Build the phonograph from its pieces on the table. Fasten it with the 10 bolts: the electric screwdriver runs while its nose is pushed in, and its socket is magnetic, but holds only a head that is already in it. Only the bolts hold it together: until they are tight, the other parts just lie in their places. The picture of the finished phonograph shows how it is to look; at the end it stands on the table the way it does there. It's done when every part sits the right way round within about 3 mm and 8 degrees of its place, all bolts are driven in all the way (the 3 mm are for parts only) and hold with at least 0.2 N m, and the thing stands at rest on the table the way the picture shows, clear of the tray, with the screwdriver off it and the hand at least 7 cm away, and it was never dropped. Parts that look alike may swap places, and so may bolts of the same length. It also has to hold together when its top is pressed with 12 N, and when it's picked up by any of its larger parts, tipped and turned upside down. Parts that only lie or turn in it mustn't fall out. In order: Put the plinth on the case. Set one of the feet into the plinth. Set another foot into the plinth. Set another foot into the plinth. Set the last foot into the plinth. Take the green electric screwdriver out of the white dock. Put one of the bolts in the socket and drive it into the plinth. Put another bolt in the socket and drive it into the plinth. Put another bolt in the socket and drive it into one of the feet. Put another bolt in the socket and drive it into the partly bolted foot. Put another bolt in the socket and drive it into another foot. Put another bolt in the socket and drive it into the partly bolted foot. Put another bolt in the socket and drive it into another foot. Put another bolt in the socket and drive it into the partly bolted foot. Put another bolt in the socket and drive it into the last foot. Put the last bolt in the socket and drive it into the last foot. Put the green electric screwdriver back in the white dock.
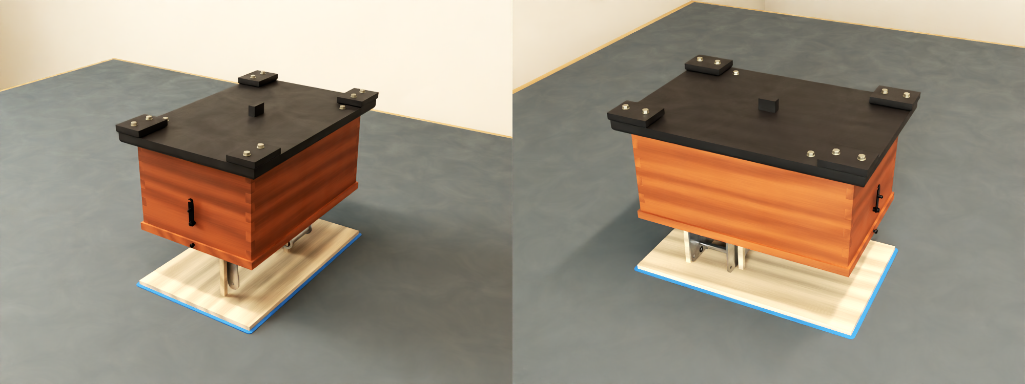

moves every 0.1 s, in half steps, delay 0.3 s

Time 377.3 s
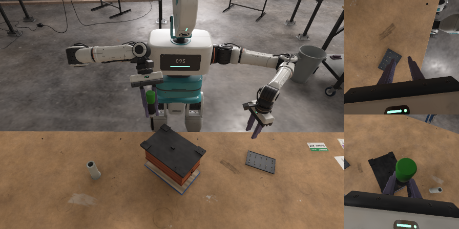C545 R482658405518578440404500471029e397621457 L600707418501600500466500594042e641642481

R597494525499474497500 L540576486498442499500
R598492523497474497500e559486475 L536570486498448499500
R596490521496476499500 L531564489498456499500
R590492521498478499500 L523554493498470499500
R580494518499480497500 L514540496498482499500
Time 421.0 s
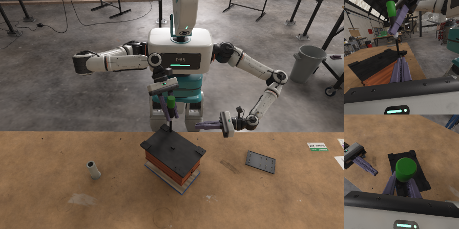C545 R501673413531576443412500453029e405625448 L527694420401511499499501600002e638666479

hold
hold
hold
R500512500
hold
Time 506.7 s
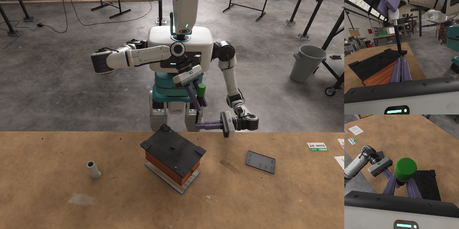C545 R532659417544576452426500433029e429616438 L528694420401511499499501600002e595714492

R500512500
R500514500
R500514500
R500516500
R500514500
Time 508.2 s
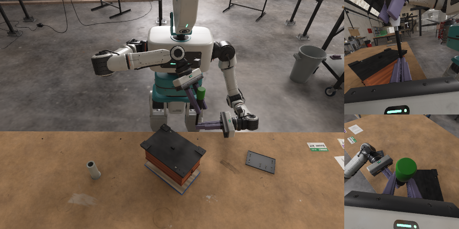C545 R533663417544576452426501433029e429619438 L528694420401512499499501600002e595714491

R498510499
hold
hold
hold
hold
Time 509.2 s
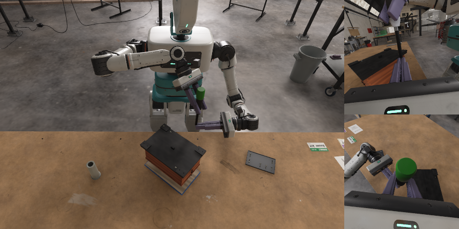C545 R532664418544576452426500433029e429619438 L528694420401512499499501600002e595714491

R498504499 L499496502499500502513
R498500499
R500500500
hold
R500496500
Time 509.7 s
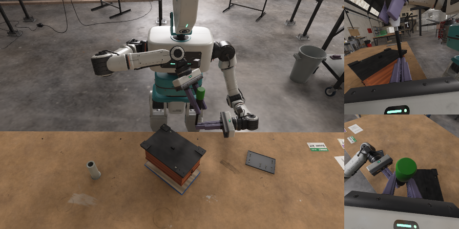C545 R532664418544576452426500432029e429619438 L528694420401512499499501600010e595714492

hold
hold
hold
hold
hold
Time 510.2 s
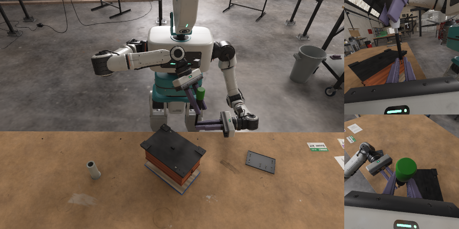C545 R532664417544576452426500433029e429619438 L528693421401511499499501600015e595714492

hold
hold
hold
hold
hold
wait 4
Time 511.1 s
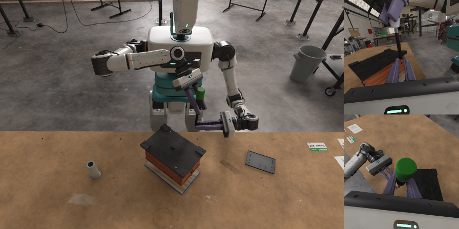C545 R532664417544576452426500433029e429619438 L528694421401511499499501600015e595714492

hold
hold
hold
hold
hold
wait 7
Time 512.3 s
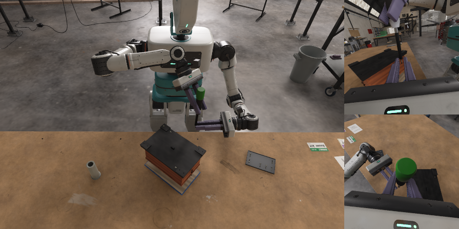C545 R532664417544576452426500433029e429619438 L528694421401511499499501600015e595714492

hold
hold
hold
hold
hold
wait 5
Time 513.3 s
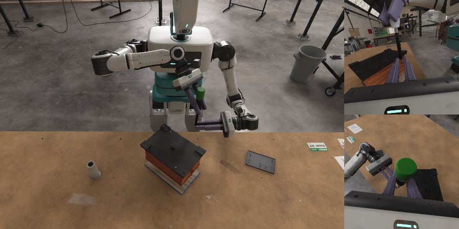C545 R532664417544576452426500433029e429619438 L528694421401511499499501600015e595714492

hold
hold
hold
hold
hold
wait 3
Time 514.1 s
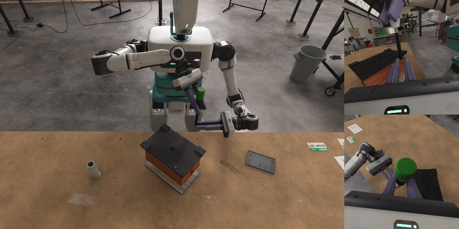C545 R532664417544576452426500433029e429619438 L528694421401511499499501600015e595714492

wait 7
L503500499
L507502498
R496494501 L515502499
R487488500500502500500 L527502500502498501500
R472484502500506500500 L535506501507498498500
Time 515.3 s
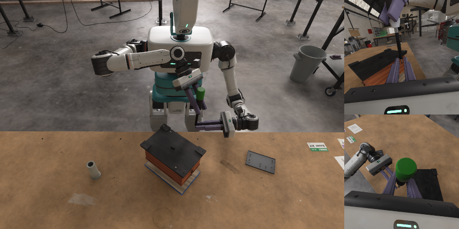C545 R532664417544576452426500433029e429619438 L528694420401511499499501600015e595714492

R449486502500512500500 L541508496519496493500e521490500
R425488499500516500500 L545512491533494490500
R408490500500518500500 L544516489545492483500
R401492500500520500500e426498539 L544520487555488480500
R404492498502522501500 L542522486559484479500
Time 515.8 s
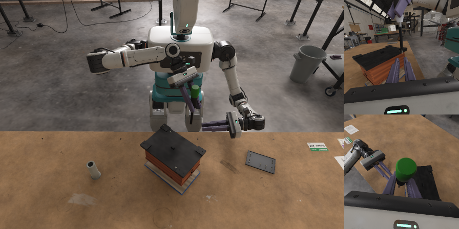C545 R524661417541576449422500437029e424617440 L537695420401514497496491599015e599712492

R416498498502518501500 L540524486559482479500
R440506497499514502500 L542524486559480479500e534474486
R463512498499508502500 L542524486559478479500
R484512499 L543524484557476479500
R496510501502502501500 L543524483557474479500
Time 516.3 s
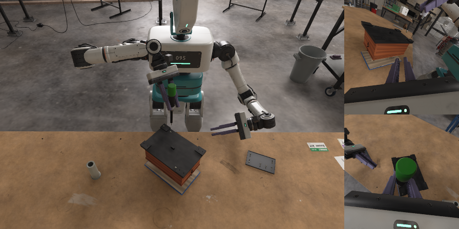C545 R500660417532576443413501452029e405618449 L549702416406533497478444580015e610705490

R500504500 L543522484555470478500
L543522484554468477500e521476486
L543522484553466479500
L543524484551464479500
L545522485549462478500
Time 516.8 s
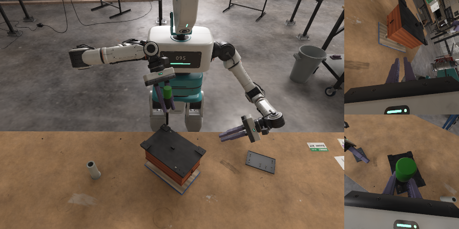C545 R496662416530576443411500454029e402620451 L561708412415552498450420532015e619697486

L547522486549460478500
L547522486547458479500
L547522486545454479500
L547524486543454478500
L547522486541452477500e502486486
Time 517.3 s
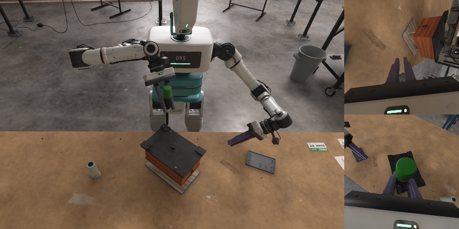C545 R496662416530576443411500454029e402620451 L573715409427568499434429473015e624691482

L545520483538452479500e507480485
L547520484536450478494e516468488
L549520486535448478500
L547518486532446479500
L547520484530444478500
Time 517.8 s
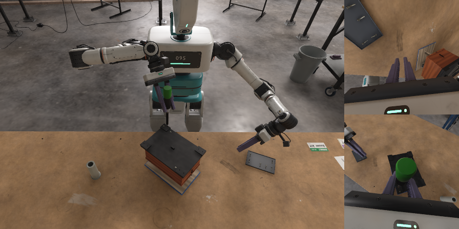C545 R496662416530576443411500454029e402620451 L586721405442581499448462424015e626685479

L547520484528442478500
L547520486524442478500
L549518486521442480500
L548520488519440479500
L546520488518440478500
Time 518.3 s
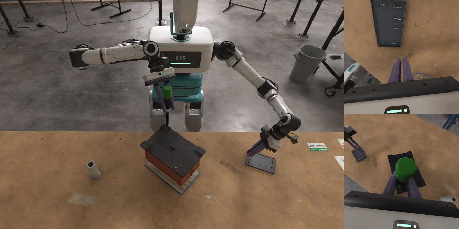C545 R496662416530576443411500454029e402620451 L599726401460592499491495400007e628680475

L547520486518440478500
L547520484513438479500
L545520483509438478500
L545520485507440479500
L542520486506444481500
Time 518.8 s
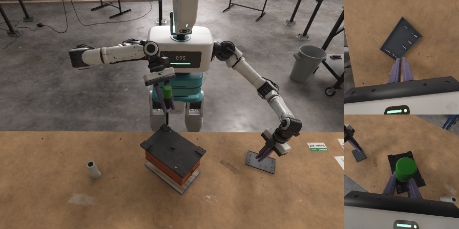C545 R496662416530576443411500454029e402620451 L612731398479598499547509412007e627678472

L535524490506454483500
L523528495504466489500
L514528496502480492500
L507520498e490512499
L502512501
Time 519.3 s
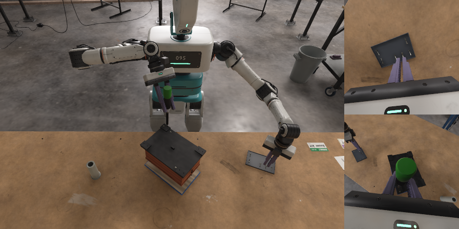C545 R496662416530576443411500454029e402620451 L622737394497600500584503446007e624679469

L499506502498500499500
hold
hold
hold
hold
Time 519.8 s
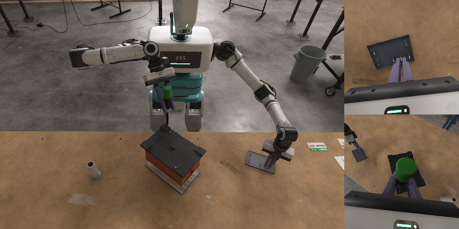C545 R496662416530576443411500454029e402620451 L623741394499600500588501452007e623681468

hold
hold
hold
hold
hold
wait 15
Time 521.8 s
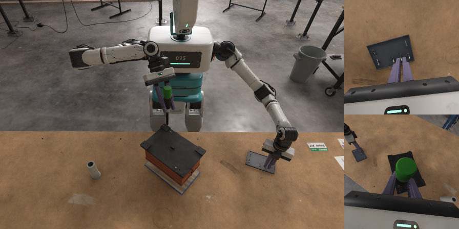C545 R496662416530576443411500454029e402620451 L623741394499600500588501452007e623681469

hold
hold
hold
hold
hold
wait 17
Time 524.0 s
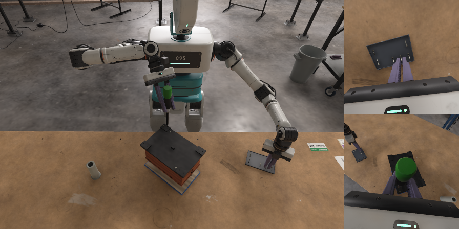C545 R496662416530576443411500454029e402620451 L623741394499600500588501452007e623681469

hold
hold
hold
hold
hold
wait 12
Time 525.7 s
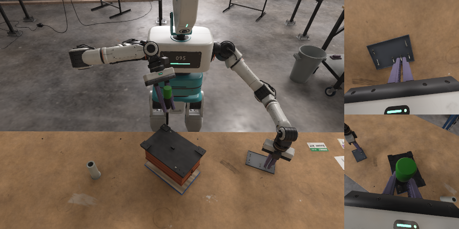C545 R496662416530576443411500454029e402620451 L623741394499600500588501452007e623681469

hold
hold
hold
hold
hold
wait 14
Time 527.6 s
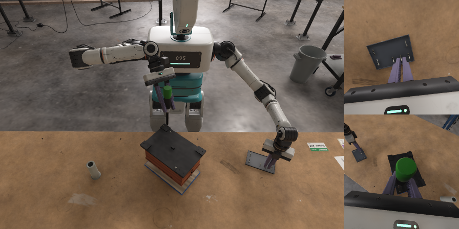C545 R496662416530576443411500454029e402620451 L623741394499600500588501452007e623681469

hold
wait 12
R500502500 L500506500500498500500
R500506500 L498514499500496500500
R500508500 L498520499500494500500
R498510499 L500522500
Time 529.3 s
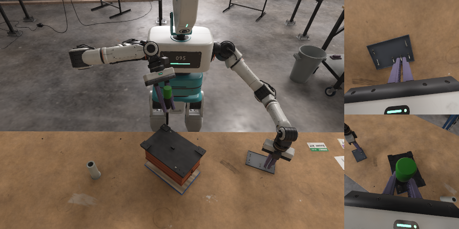C545 R496662416530576443411500454029e402620451 L623742394499600500588501452007e623681469

R497510501 L500516500500498500500
R499508502 L500510500500498500493
R500506500
R500506500
R501506498 L500508500
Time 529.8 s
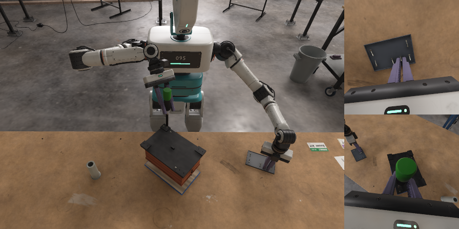C545 R496665416530576443411500454029e402622451 L623746394499600500589501455007e622682469

R503504499
R503502499
hold
hold
hold
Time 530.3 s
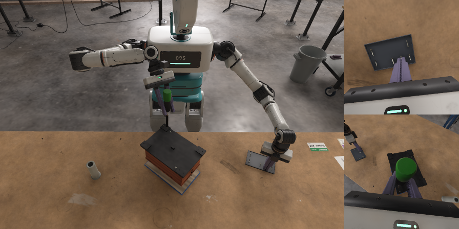C545 R496667416530576443411500454029e402623450 L623746394499600500590501455002e622682468

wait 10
L500506500
R500502500 L500500500
R500504500 L499490502499502502500
R500508500 L495476503499508504500
R500508500 L488468505498518506500
R500510500 L475466505497532510500
R500508500 L464470507497544516500
R500512500 L456476511496554520500
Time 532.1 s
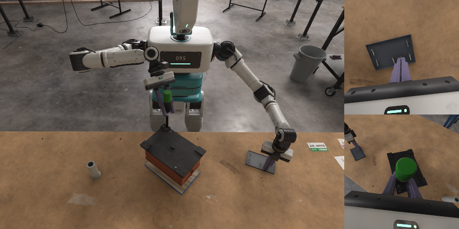C545 R496668416530576443411500454029e402623450 L623744394498600499588501453002e623682469

R500512500 L451478514493560521500
L448478517489564522500
L451478516487564521500
R500510500 L450480513484562522500
L450480513482560522500
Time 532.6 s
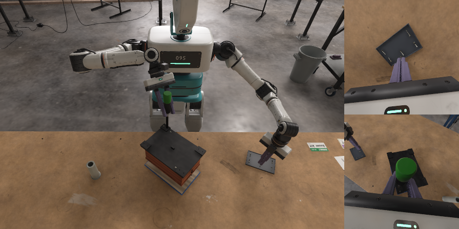C545 R496669416530576443411500454029e402624450 L613736397484599499560509420002e625680472

L450478513481560521500
L451476514478560522500e499508510
L451478514474558523500
L450478513472558522500
L451478514470556522500
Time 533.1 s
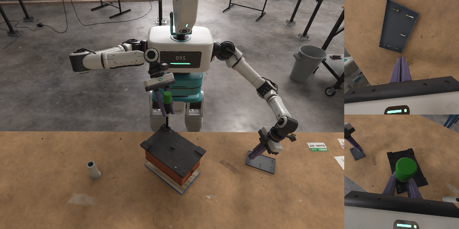C545 R496669416530576443411501454029e401624450 L599730401464593498504500400002e628680475

L451478514468556521500
L453478514466554521500
L451476514464552522500
L451476516459550523500
L451476514457548522500e491522514
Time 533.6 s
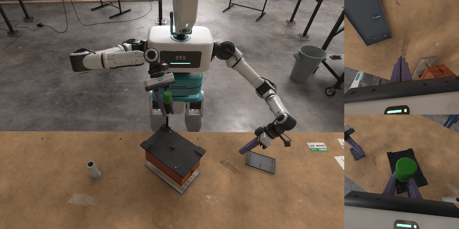C545 R496670416530576443411500454029e401624450 L586724404445584499455469416002e628683479

R500510500 L451476514457546522500
L451476514455546521500
L451474516453544521500
L451474516451540522500
L451476516449538521500
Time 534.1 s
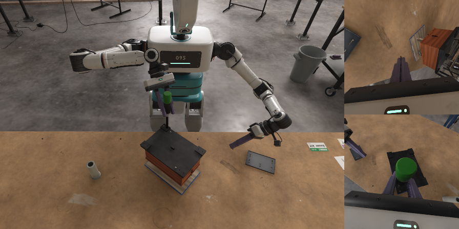C545 R496670416530576443411500454029e401624450 L573717408429571498435434462002e626687482

L453476516447538521500e477532512
L453476514446536523500
L453478514446532523500
L453478514445530522500
R500510500 L455476515441528521500
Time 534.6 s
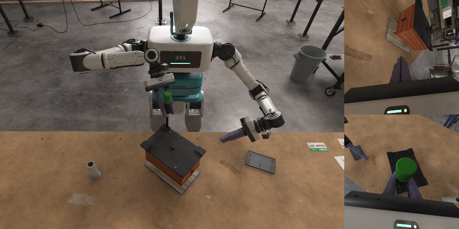C545 R496670416530576443411500454029e402624450 L559710412417555497446419522002e622694486

L455474515441524521500
L453474514440522523500
L453474514440520523500e456534511
L455474515439518520500
R500510500 L455476515439516520500
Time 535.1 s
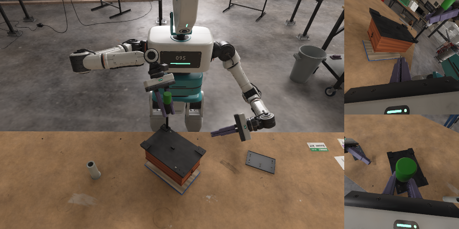C545 R496670416530576443411500454029e401624450 L547703416407536497474438574002e615702489

L456478513445512520500
L457484509457508516500
L464490507469506511500
L473494504484504505500
L483498501493502502500
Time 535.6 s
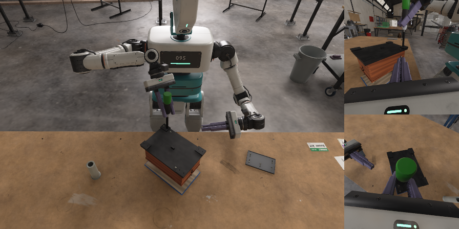C545 R496670416530576442411500454029e402625450 L534696419401516497495486599002e604710492

R500510500
hold
hold
hold
L500500500
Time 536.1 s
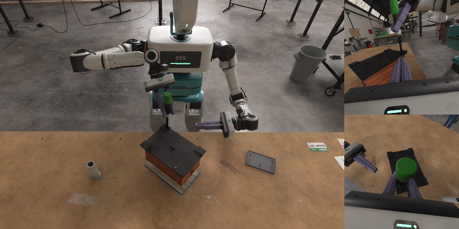C545 R496671416530576443411500454029e401625450 L528694420401510498499501600002e599712492

R498510499
hold
hold
R500510500
hold
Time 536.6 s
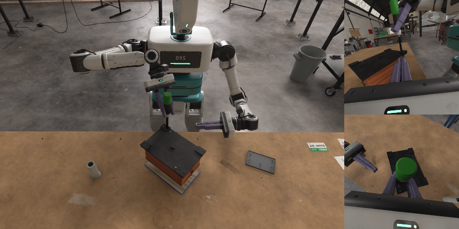C545 R496671416530576443411500454029e401625450 L528694421401510498498501600002e599712492

hold
hold
hold
hold
hold
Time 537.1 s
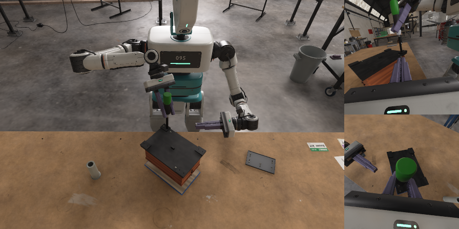C545 R496671416530576443411500454029e401625450 L528694421401511498499501600002e599712492

hold
hold
hold
R500510500
hold
hold
hold
R500512500
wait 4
R500512500
hold
R498512499
hold
hold
R500514500
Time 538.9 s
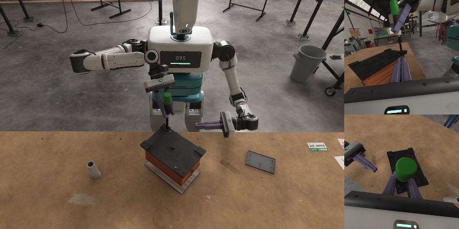C545 R496671416530576442411500454029e401625450 L528694421401510498499501600002e599712492

hold
hold
hold
hold
hold
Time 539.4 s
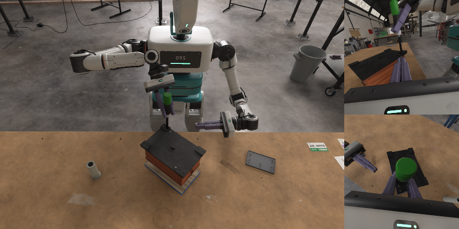C545 R496671416530576442411500454029e401625450 L528694421401510498499501600002e599712492

hold
hold
hold
hold
hold
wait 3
